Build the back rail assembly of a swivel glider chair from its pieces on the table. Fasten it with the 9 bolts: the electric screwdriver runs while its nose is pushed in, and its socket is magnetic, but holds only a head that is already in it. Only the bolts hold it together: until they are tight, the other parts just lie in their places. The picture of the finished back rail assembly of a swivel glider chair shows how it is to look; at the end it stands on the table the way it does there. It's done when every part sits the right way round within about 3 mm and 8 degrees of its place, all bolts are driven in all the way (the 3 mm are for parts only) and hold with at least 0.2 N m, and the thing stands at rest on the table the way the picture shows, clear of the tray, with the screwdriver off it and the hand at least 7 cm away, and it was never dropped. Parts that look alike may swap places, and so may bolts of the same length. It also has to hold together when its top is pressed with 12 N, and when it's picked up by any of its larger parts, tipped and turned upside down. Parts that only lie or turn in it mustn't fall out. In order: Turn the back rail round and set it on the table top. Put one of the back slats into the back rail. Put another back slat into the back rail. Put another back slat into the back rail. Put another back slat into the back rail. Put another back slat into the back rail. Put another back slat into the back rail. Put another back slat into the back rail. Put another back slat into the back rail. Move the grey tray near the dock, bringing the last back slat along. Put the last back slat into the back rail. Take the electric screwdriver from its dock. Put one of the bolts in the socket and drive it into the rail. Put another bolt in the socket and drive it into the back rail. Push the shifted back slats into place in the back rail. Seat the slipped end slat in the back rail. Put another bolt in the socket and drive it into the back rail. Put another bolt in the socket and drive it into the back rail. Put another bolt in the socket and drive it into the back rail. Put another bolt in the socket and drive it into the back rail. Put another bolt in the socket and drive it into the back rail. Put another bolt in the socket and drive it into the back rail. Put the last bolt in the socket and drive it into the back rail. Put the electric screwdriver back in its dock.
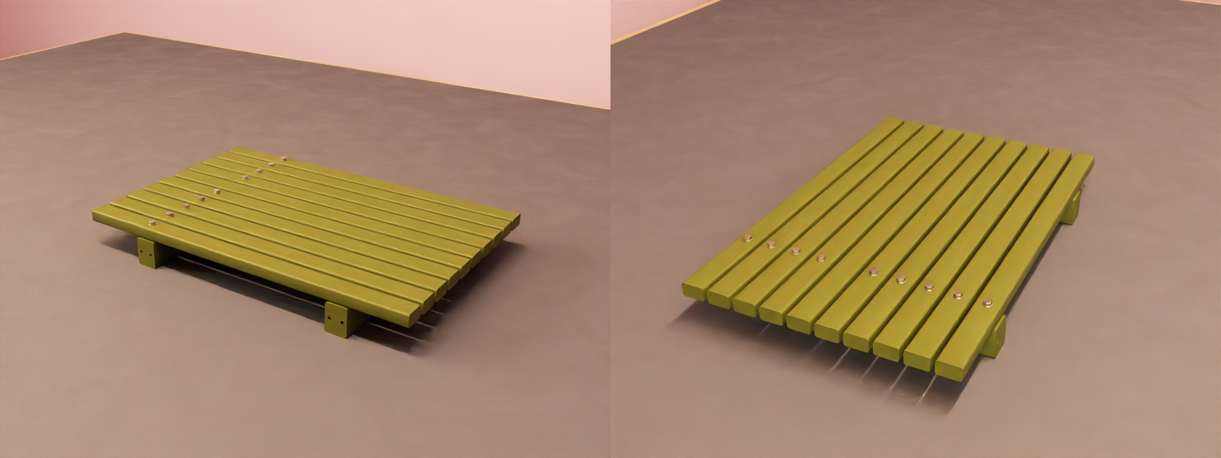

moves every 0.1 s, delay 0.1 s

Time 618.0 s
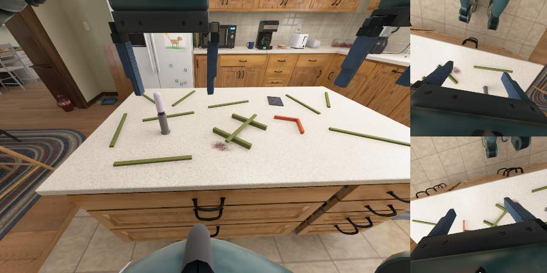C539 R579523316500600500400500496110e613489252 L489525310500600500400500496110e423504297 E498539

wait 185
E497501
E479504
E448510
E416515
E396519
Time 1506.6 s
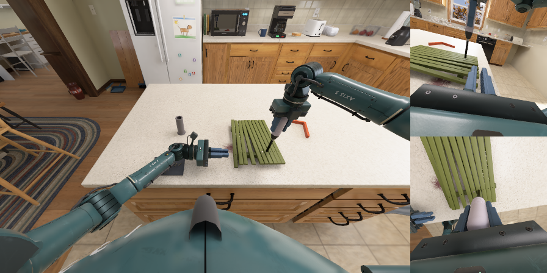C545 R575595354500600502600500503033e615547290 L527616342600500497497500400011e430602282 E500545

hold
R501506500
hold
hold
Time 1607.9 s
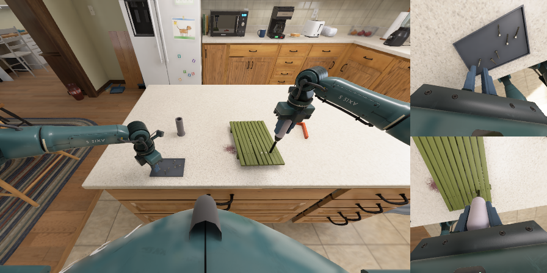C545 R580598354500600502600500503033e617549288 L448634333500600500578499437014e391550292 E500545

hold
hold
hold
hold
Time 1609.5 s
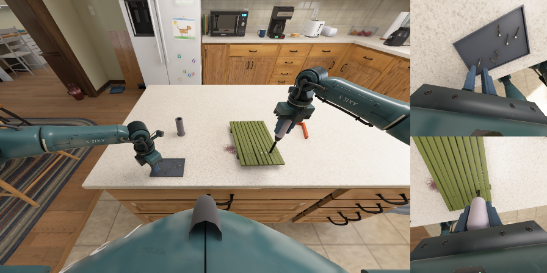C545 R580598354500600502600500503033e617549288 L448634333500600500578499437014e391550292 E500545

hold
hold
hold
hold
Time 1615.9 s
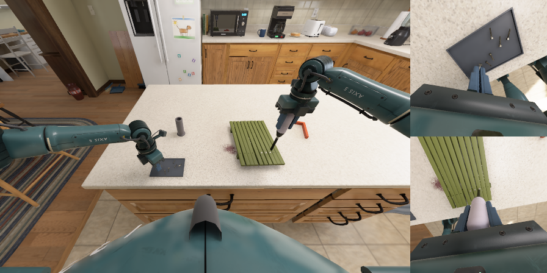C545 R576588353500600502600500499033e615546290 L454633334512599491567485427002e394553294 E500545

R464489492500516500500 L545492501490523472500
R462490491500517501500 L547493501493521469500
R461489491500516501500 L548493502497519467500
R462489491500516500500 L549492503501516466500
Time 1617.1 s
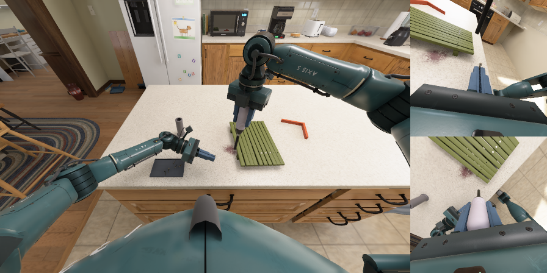C545 R531577343500600501577501436033e595537305 L515622339595526482486484402002e418588292 E500545

R485496497500506500500 L521495505510491491500
R493498498500503501500 L510498502
L502500500501499499500
L500500500
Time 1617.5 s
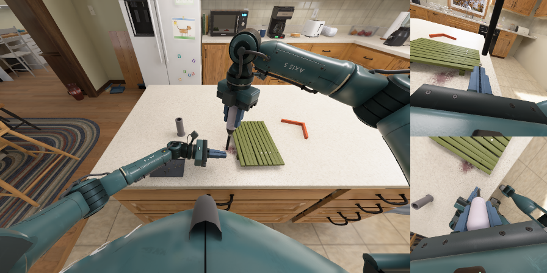C545 R524575341500600501570501428033e590536307 L525619342599513498498500400002e423595287 E500545

hold
L500500500
hold
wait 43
R500500500e501497499
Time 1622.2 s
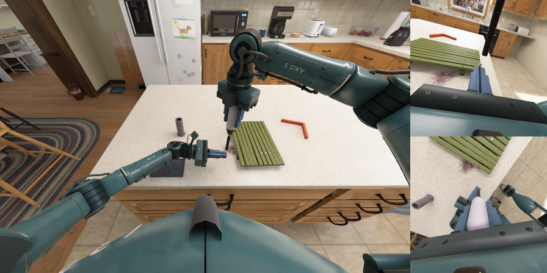C545 R524576341500600501570501428033e590536307 L525620342599513498498500400002e423595287 E500545

R501504500
R501507500500500499500
R501508500
R500508500
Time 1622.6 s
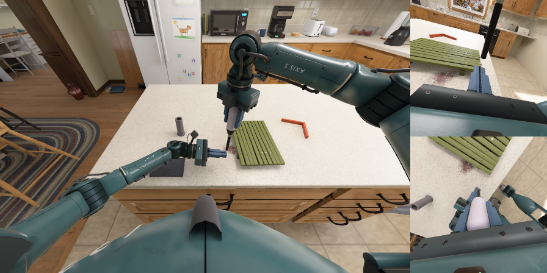C545 R524577341500600501570501428033e590535307 L525619342599513498498500400002e422595287 E500545

R500507500
R500504500500498500500
R500501500500494500500
R500500500501490500500
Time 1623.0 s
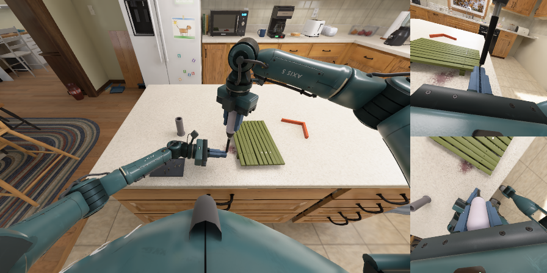C545 R524580341500600501572500431033e590537307 L525619342599513498498500400002e422595287 E500545

R500500500501486500500
R500500500500481500500 L500499500
R499500500499476500500
R499500500500472500500
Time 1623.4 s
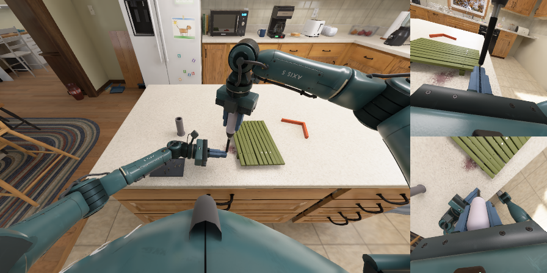C545 R524580342500600502588501453033e590537307 L525619342599513498498500400002e422595287 E500545

R500500499500469501500
R500500499500468501500
R500500500499468500500
R499500500499467500500
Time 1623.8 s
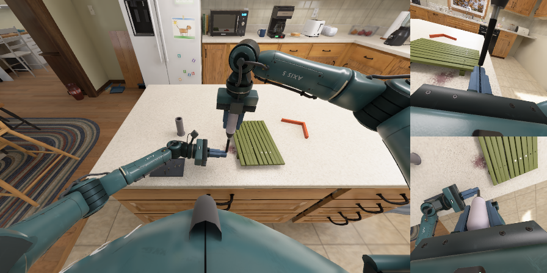C545 R524580341500600502600501492033e591538307 L525618342599513498497500400001e422595287 E500545

R499500500499467500500
R499499499500467500500
R499499499500467501500
R499500499499467501500
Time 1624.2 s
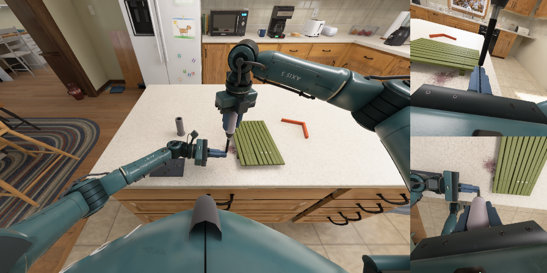C545 R524580341499600502589500546033e591538307 L525618342599513498497500400001e422595287 E500545

R500500500499468501500
R500500499499478500500
R500500499499499500500
R500500499500512500500
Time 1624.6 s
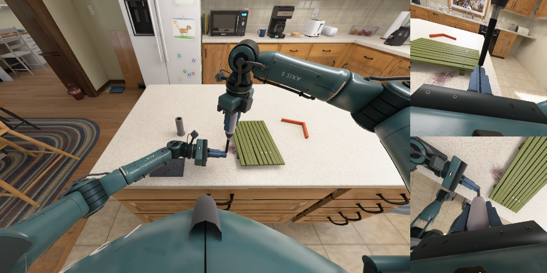C545 R524580341499600501571500570033e591538307 L525619341599513497497500400001e422595287 E500545

R500500499499510501500
hold
hold
hold
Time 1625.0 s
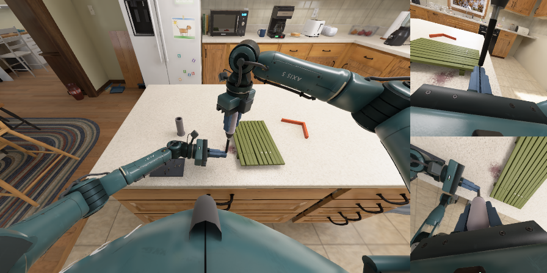C545 R524581341499600502579500562033e591539307 L525619342599513497497500400001e422595287 E500545

hold
hold
hold
hold
hold
R500500499499500500500
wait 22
L500500500
hold
hold
hold
hold
hold
hold
hold
hold
hold
hold
hold
L500500500500500500514
R499500500 L500500500500500500506
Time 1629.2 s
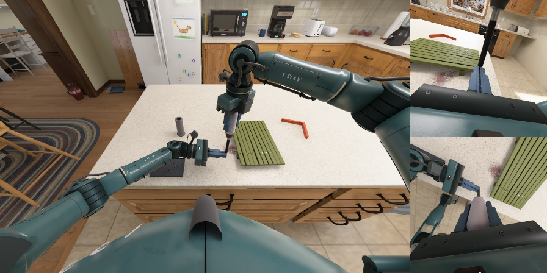C545 R524581341499600502579500562033e591539307 L525618341599513497497500400001e422595287 E500545

R499502500
R500502500
R500501499 L500500500500500500506
hold
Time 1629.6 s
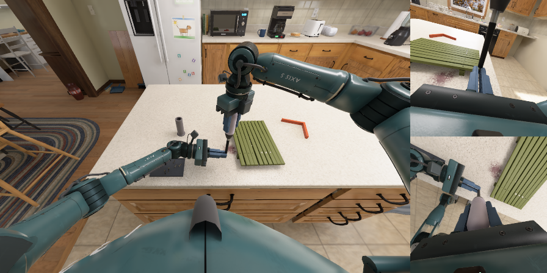C545 R524582341499600501579500562033e591539307 L525619341599513497497500400004e422595287 E500545

hold
hold
hold
R500492500
R501483500
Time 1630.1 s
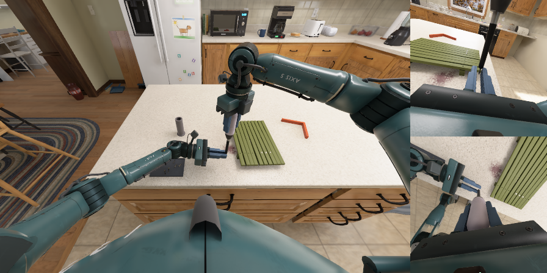C545 R524582341499600501579501562033e591539307 L525619342599513497497500400010e422595287 E500545

R508479502500502500500 L491498500
R517482503500505500500 L479496499498501502500
R528493506500509500500 L469495496489504510500
R537503508501511500500 L465493493478506520504
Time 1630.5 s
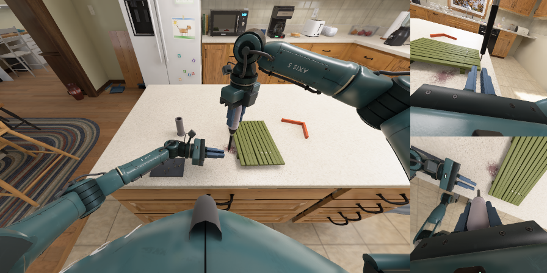C545 R529574342499600501582501558033e595536305 L519618341599515496496497400010e416591288 E500545

R542509509500512500500 L463495492473505527500
R543509508500513500500 L464498491473502530500
R543508508500513500500e525501483 L464502492474497532500
R542507508500513500500 L463504493476493533500
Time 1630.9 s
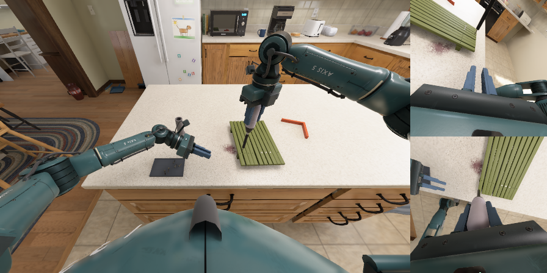C545 R544578345499600501590501544033e603538300 L506616338588543481498463407014e407576294 E500545

R541507508500513500500 L464507494480488533500
R542509508500513499500 L465510494483484534500
R542507508500513499500 L464510496487480533500
R542508508500513500500 L464512496490476532500
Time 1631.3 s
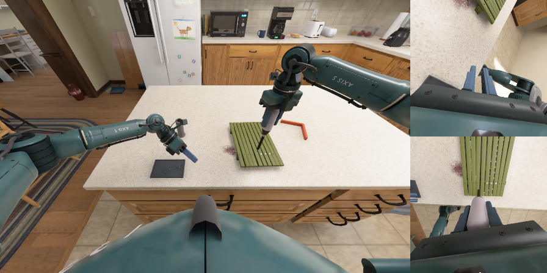C545 R562584349499600501597501526033e612541293 L490621335563574475536444425014e403561299 E500545

R540509508500512500500 L465514496493473530500
R537509508500511500500 L466515496496471529500
R527510506500508500500 L467517497500469527500
R514511503 L468518498503468525500
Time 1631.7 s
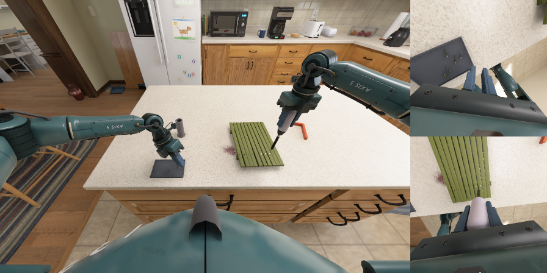C545 R580588353499600501600501508033e617543287 L475627334533593485582464455014e400550300 E500545

R505507501501501499500 L471518498505469522500
R501502500 L475515499505473518500e507491506
Re500500500 L484510499503483511500
L494503500501493505500e503498502
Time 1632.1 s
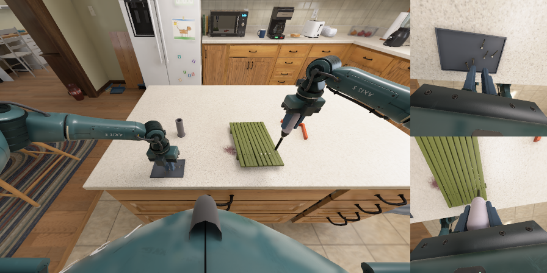C545 R584590353500600502600500504033e618544286 L463634333505600499600495494014e402543301 E500545

hold
hold
hold
hold
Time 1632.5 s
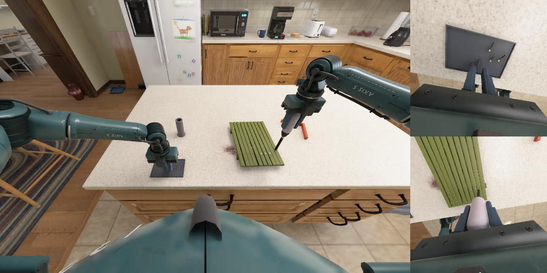C545 R584591353500600502600500504033e618544286 L461635333500600500600500500014e403543302 E500545

hold
hold
hold
hold
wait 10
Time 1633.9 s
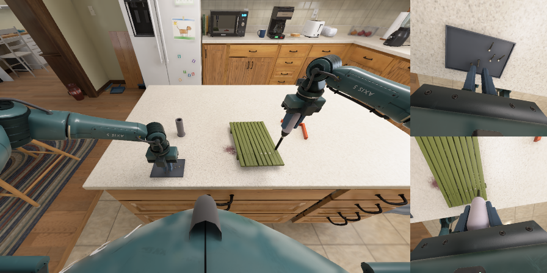C545 R584591353500600502600500504033e618544286 L461635333500600500600500500014e403543302 E500545

hold
hold
hold
hold
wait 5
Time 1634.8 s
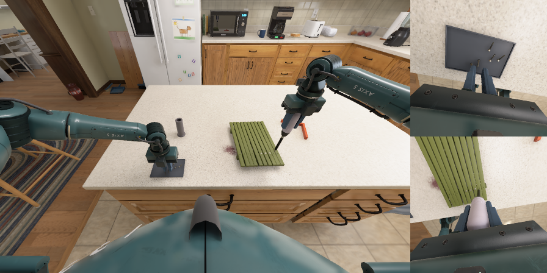C545 R584591353500600502600500504033e618544286 L461635333500600500600500500014e403543302 E500545

hold
hold
hold
hold
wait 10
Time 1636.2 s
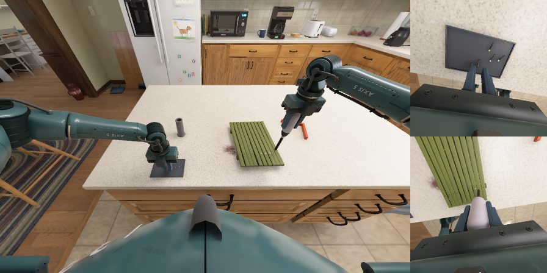C545 R584591353500600502600500504033e618544286 L461635333500600500600500500014e403543302 E500545

R501502501
R502505503500501500500
R502506503
R501504501
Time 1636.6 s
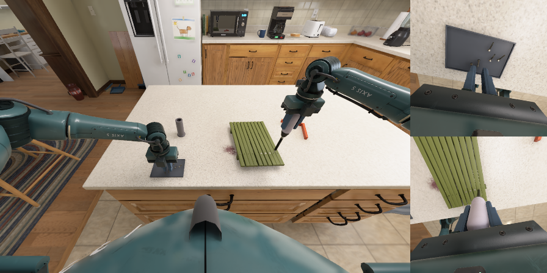C545 R584592354500600502600500503033e618544286 L461635333500600500600500500014e403543302 E500545

R500502500
hold
hold
hold
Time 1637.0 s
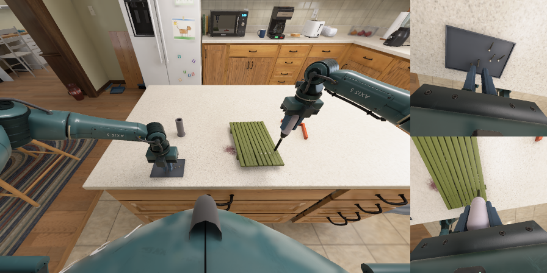C545 R584593354500600502600500503033e618545287 L461635333500600500600500500014e403543302 E500545

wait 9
R500499499
R501500499
hold
R500500499
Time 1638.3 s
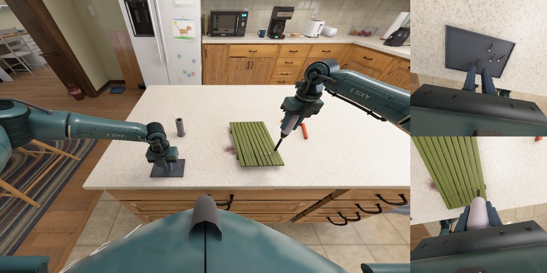C545 R584593354500600502600500503033e618545286 L461635333500600500600500500014e403543302 E500545

R499501499
hold
R500501500
R500502500
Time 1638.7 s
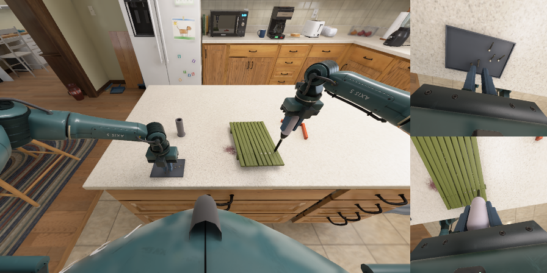C545 R584594354500600502600500503033e618545286 L461635333500600500600500500014e403543302 E500545

R500503500
R500502500
hold
hold
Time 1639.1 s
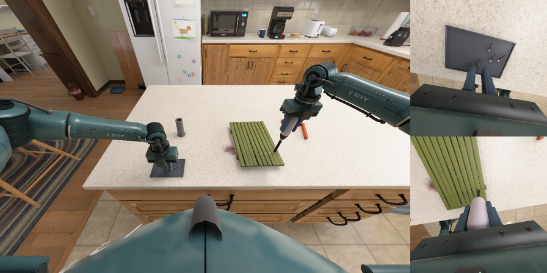C545 R584595354500600502600500503033e618546286 L461635333500600500600500500014e403543302 E500545

hold
hold
hold
hold
